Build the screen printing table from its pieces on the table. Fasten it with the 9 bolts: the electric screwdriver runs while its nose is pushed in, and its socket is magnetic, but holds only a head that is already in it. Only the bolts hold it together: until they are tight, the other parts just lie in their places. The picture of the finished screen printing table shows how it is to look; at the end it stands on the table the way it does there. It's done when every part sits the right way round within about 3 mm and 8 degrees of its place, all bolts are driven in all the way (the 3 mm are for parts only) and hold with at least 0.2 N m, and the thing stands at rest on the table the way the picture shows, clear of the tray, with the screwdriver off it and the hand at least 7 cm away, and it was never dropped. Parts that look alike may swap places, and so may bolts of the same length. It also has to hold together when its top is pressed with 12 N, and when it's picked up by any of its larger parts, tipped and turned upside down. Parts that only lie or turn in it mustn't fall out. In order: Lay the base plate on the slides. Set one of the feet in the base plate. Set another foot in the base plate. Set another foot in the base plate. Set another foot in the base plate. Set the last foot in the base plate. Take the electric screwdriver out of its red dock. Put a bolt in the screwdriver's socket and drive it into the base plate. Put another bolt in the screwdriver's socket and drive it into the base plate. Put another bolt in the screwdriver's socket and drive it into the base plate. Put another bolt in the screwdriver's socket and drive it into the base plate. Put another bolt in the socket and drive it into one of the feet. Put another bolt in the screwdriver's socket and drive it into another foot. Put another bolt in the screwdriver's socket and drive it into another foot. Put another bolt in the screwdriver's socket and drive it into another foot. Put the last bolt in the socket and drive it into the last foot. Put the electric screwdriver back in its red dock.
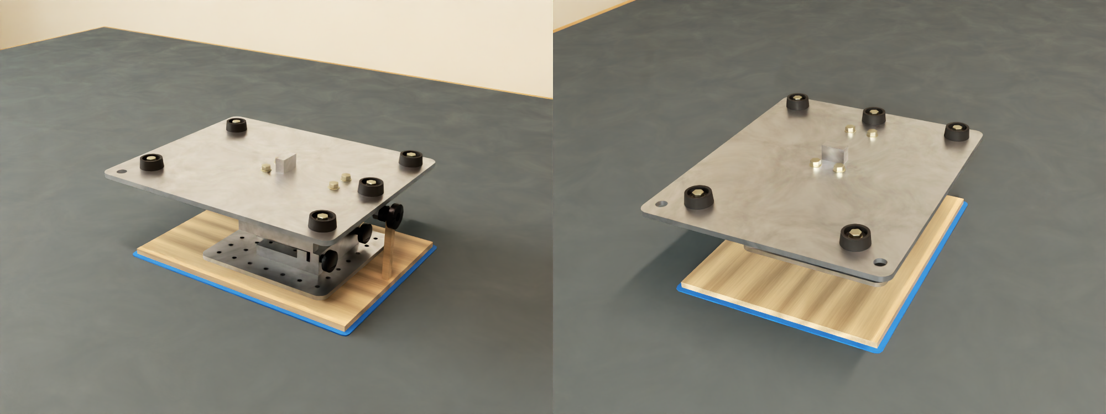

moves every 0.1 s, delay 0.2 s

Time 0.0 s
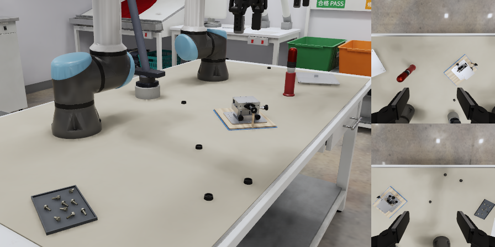C520 R534530471499600499444499417085 L597523587499600501444500417086

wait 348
L500500501
L502502504
L505506509500499500500
L509510517500498500500
L512514524500497500500
L517518531500497500500
L521522538500496500500
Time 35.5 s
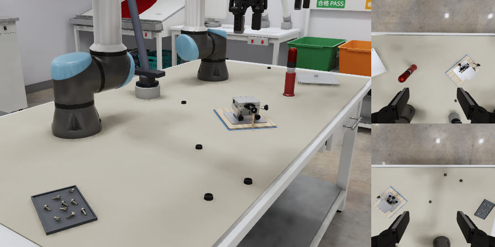C520 R534530471499600499444499417085 L600526593499600501446500416086

L521523541500496499500
L520523542500496499460
L520524543501496500460
L521525543501496500460
L521526542500496499500
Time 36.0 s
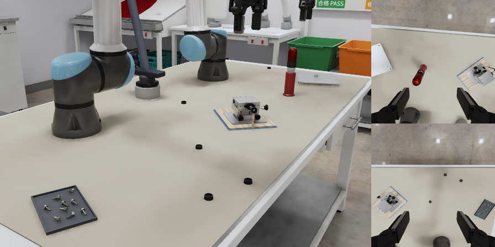C520 R534530471499600499444499417085 L610539613499600500452499412086

L522526542500496499500
L522525541501496499500
L521525540501496499500
L521525540501496499463
L521526541501496499500
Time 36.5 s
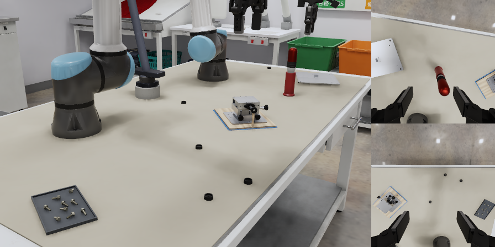C520 R534530471499600499444499417085 L622553636498600500459499409045

L521527540501496499500
L521527539501496500500
L521528540501495500500
L522529540500495499500
L522528540500496499500
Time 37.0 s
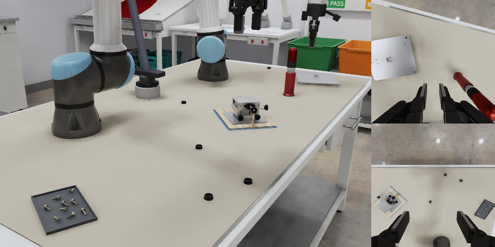C520 R534530471499600499444499417085 L633567657498600500466499406024

L520527539501497499500
L520527539501496499500
L520528540501496499500
L519527538501496500500
L519527537501496500500
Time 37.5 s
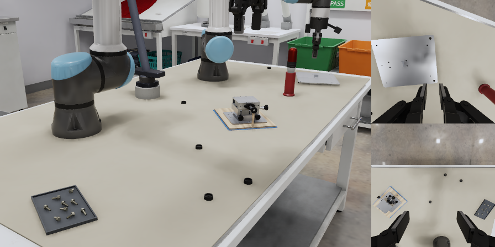C520 R534530471499600499444499417085 L644582679498600499473499404024

L517524532501497499500
L515520526501497499500
L511513518
L508509512
L504504505
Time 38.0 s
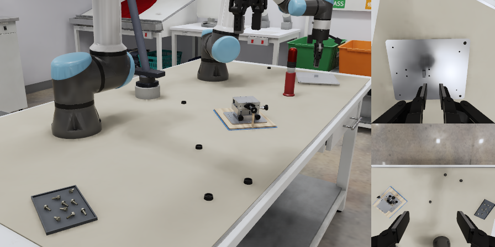C520 R534530471499600499444499417085 L653595696498600500479499402024

hold
hold
L500500500500499500500
hold
hold
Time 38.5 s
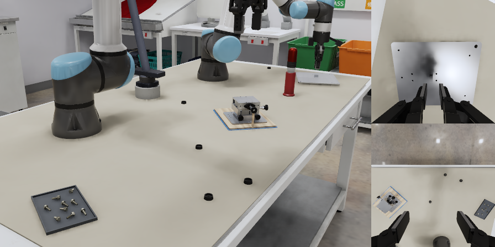C520 R534530471499600499444499417085 L655596698499600500479500402024

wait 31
L500501500
L501504501
L501508501
L501511502
L501513502
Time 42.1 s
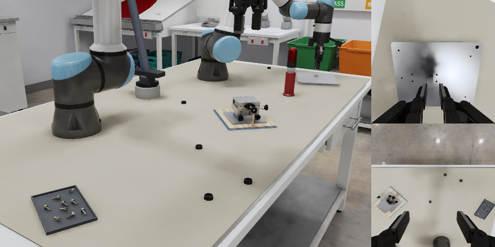C520 R534530471499600499444499417085 L655598698499600500480500402024

L501514502
L500513502
L500511502
L500508501
L500505500
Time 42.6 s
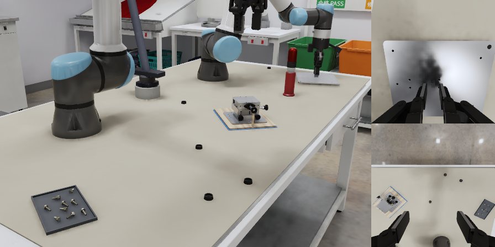C520 R534530471499600499444499417085 L655605699499600500480500402024

L500503500
hold
hold
L500499500500500500484
hold
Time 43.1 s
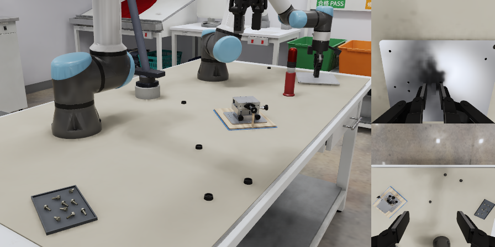C520 R534530471499600499444499417085 L655606699499600500480500402024

hold
hold
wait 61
L501497500
L500492499
L499484497500501500500
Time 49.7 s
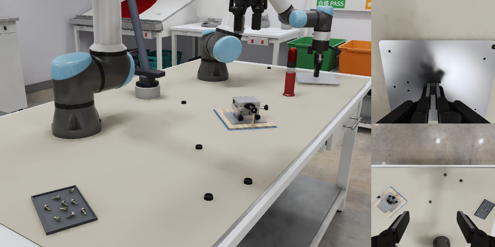C520 R534530471499600499444499417085 L655606699498600500480499402008

L497475494500503500500
L494465490500505500500
L490460486500508500500
L487456482500510500500
L484455478500512500500
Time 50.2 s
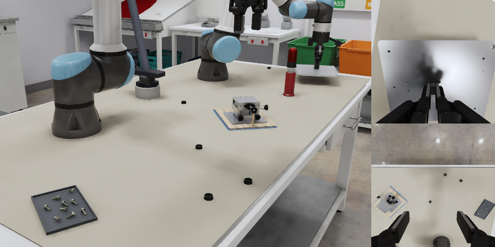C520 R534530471499600499444499417085 L653592695499600500473500404008

L481455475499514500500
L479456473499515501500
L478457472500516501500
L478458471500517501500
L477460469499517501500
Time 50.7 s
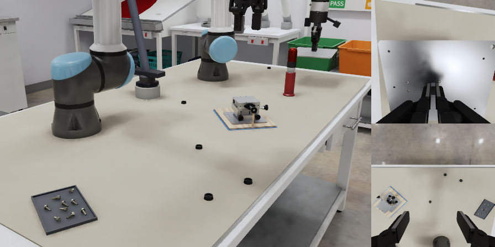C520 R534530471499600499444499417085 L642569682499600500449500414008

L477462468499517501500
L477463467499518501500
L476463466500519500500
L475466466500519500500
L473468464499520501500
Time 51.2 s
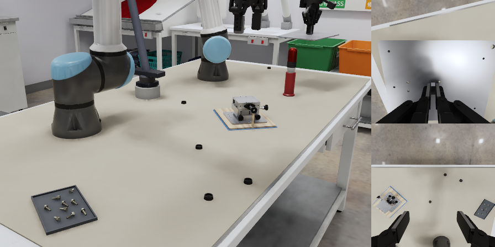C520 R534530471499600499444499417085 L630549665499600501424500435008

L473470463499521501500
L474472463499521501500
L472475461499521501500
L470479460499522501500
L469483458500523501500
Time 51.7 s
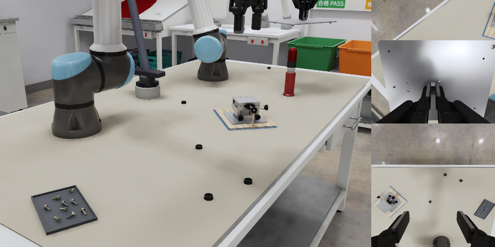C520 R534530471499600499444499417085 L615534645499600501405500469008

L469488457500523501500
L469493456499524501500
L470496457499524501500
L470500457499524501500
L469504456499524501500
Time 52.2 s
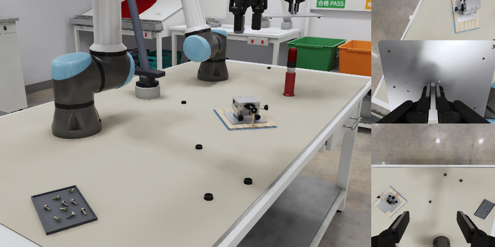C520 R534530471499600499444499417085 L598528623499600502401499512008

L468511456499523501500
L468515457499523501500
L470519458499522501500
L471521460499522500500
L472524461499522500500
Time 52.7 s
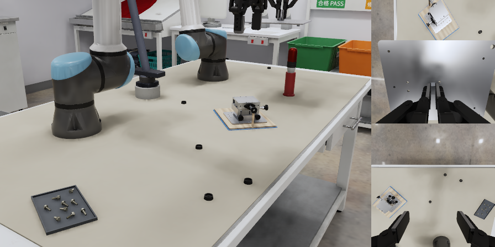C520 R534530471499600499444499417085 L582535601499600502415498553008

L472526463499521501500
L473529464499520501500
L474530465499519501500
L476533466499519500500
L476536466499518500500
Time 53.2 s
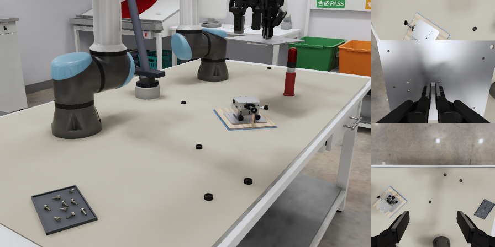C520 R534530471499600499444499417085 L567549581499600502441498581008

L477539467499517501500
L479539468499517501500
L480539471499516500500
L481538475499514500500
L484536481499511500500
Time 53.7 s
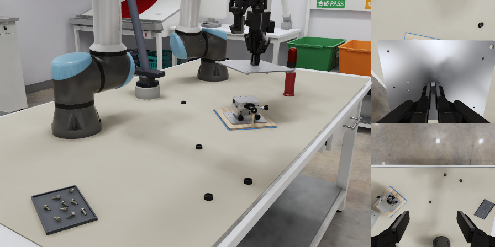C520 R534530471499600499444499417085 L555570564500600502470498595008

L489532486499508500500
L493526491499505500500
L496518495499503501500
L498511498
L500506499500500500500
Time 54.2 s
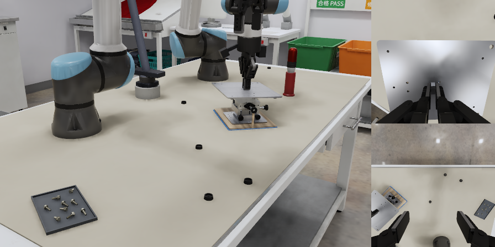C520 R534530471499600499444499417085 L549585558499600501484499599008

L500502500
hold
hold
hold
hold
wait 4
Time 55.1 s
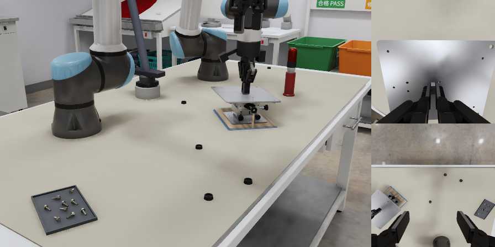C520 R534530471499600499444499417085 L549587557499600501484499599008

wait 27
L499499499501500500500
L499499499502500499500
L499499499502500499500
L499499500502500499500
L499500500503500499500
L499501499
L499502499501499499500
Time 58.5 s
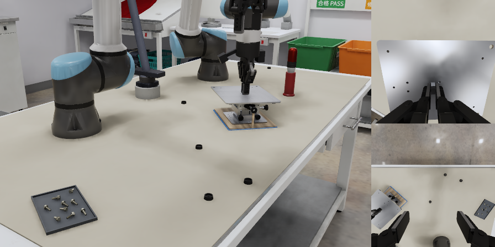C520 R534530471499600499444499417085 L549588557501600504484496599008

L500503500
L500502501
L500501500
L500501500
hold
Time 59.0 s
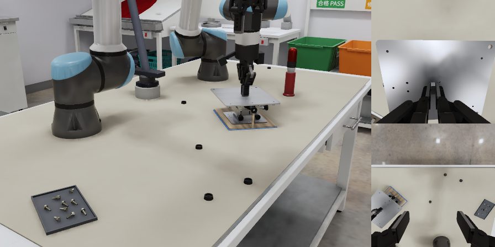C520 R534530471499600499444499417085 L549589557502600506483495598008

L500500500
hold
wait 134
R500501500 L500501500500500500516
R500504498
R500510495
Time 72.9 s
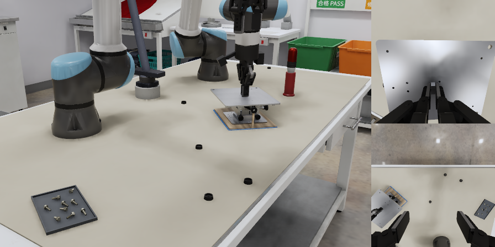C520 R534530471499600499444499417085 L549589557502600506483495598009

R500519492
R500526489500500500460
R499535485500500500460
R499542483500500500460
R499547482 L500497500
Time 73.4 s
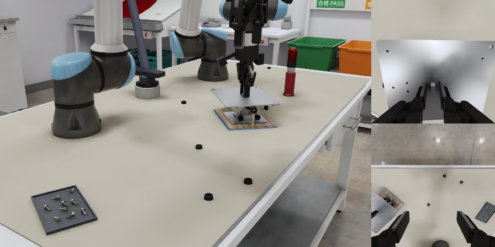C520 R534542466499600500444499417085 L549589557502600506483495598024

R500547482 L499494500
R500547482499500499460 L498488501
R501546482499500499487 L496484503500498500500
R500548481 L490481507500494500500
R500548481 L482482512500490500500
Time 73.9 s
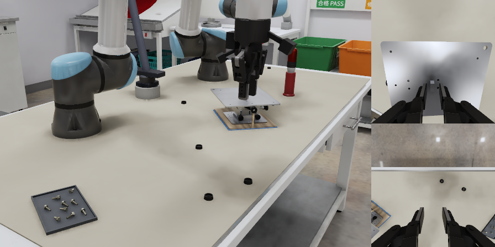C520 R534567456499600500444500417032 L548585557502600506482495598024

R501546482 L474485520500485500500
R501546483 L468489527499481500508
R501539486 L464495532499478500500
R501531490 L462502534499477500500
R500521493 L461508533499477500500
